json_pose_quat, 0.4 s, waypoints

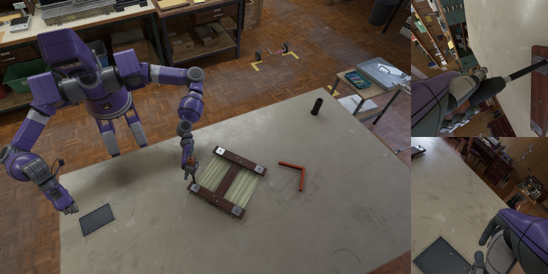R 558 -211 173, -1 -1 -100, 94 34 -1, 4, tips 17 33 107, 18 61 108, 7 44 74, -10 40 66. L 632 331 184, 81 47 -36, -47 88 9, 0, tips 65 -96 79, 21 -30 72, 5 -26 64, -11 -25 57. Base. Camera 1136 202 1119, -58 19 -79, 37 93 -5
{"right": {"position": [0.558, -0.211, 0.173], "rotation": [0.001, 0.574, 0.819, -0.006], "gripper": 0.004, "thumb": [0.017, 0.033, 0.107], "index": [0.018, 0.061, 0.108], "middle": [0.007, 0.044, 0.074], "ring": [-0.010, 0.040, 0.066]}, "left": {"position": [0.632, 0.331, 0.184], "rotation": [0.539, -0.178, 0.804, 0.174], "gripper": 0.000, "thumb": [0.065, -0.096, 0.079], "index": [0.021, -0.030, 0.072], "middle": [0.005, -0.026, 0.064], "ring": [-0.011, -0.025, 0.057]}, "base": [0.000, 0.000, 0.000]}

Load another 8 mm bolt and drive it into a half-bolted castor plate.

{"right": {"gripper": 0.005}, "left": {"position": [0.634, 0.329, 0.184], "rotation": [0.538, -0.175, 0.805, 0.177], "thumb": [0.064, -0.096, 0.080], "index": [0.021, -0.030, 0.069], "middle": [0.006, -0.029, 0.061], "ring": [-0.012, -0.027, 0.053]}}
